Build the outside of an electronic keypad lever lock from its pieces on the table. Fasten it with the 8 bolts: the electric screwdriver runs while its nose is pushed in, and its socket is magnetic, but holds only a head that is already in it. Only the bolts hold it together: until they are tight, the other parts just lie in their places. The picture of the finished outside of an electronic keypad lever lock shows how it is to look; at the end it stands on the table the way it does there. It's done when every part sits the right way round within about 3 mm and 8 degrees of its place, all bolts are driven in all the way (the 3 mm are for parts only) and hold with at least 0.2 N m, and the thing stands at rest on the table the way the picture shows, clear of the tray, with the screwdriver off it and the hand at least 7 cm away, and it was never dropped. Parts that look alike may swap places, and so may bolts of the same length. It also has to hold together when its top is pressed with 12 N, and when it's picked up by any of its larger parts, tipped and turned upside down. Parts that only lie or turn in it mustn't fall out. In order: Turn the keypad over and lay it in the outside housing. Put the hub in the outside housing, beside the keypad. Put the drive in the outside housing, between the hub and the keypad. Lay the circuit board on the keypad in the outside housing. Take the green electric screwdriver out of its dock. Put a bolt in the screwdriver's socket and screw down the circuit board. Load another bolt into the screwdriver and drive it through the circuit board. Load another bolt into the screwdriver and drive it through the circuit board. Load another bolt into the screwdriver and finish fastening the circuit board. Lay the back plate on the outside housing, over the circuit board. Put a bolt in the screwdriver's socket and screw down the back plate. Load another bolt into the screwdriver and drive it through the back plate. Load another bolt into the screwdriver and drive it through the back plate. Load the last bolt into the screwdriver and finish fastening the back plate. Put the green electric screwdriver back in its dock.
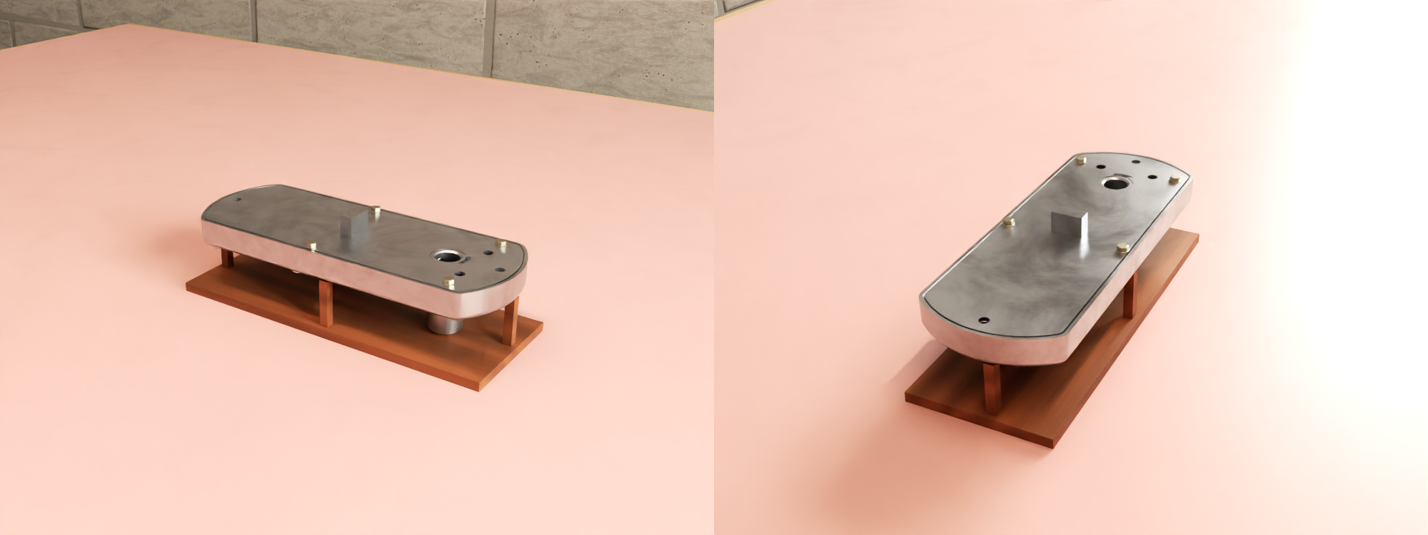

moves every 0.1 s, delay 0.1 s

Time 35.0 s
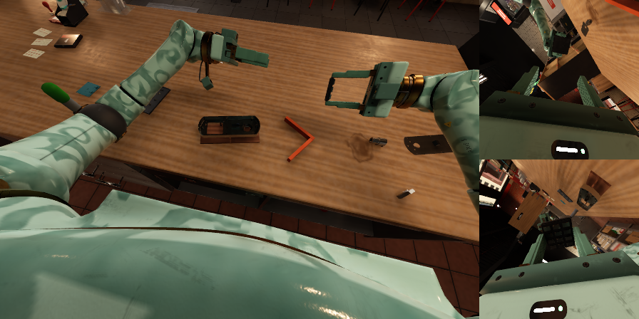C565 R554573334408521532495577436053e619575247 L519566348596503473520563575077e421577308

R468490515505499510500 L520500496501501497500
R477493511504499507500 L517499495
R486495507503500504500 L513499496500500500500
R493497503 L509499497
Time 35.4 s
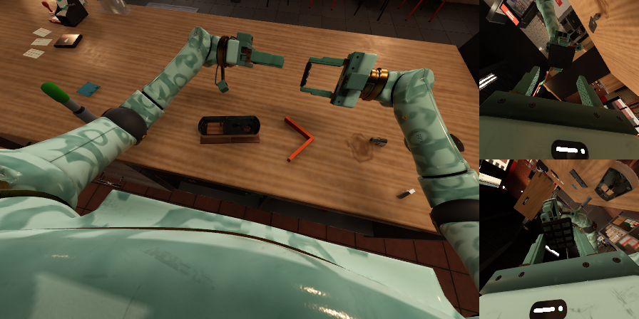C565 R540569341405505531486580441053e608582255 L528566347595498470525560576074e431580308

L506499497500500500503
hold
L500500499500500500496
hold
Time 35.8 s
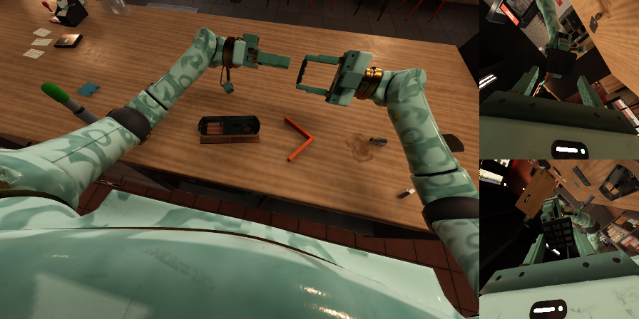C565 R538568342405503531484580443053e607583256 L531566346595498470526560576077e433580309

hold
hold
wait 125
L502499499
L505499498
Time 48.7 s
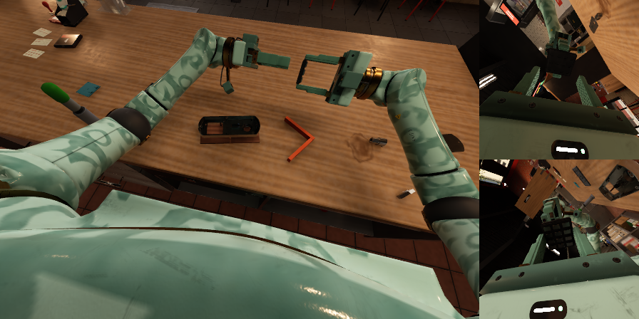C565 R538568342405504531484580443053e607583256 L531566346595498470526560576073e433580308

L509498497
L512498496500500499500
L514499495
L513499495
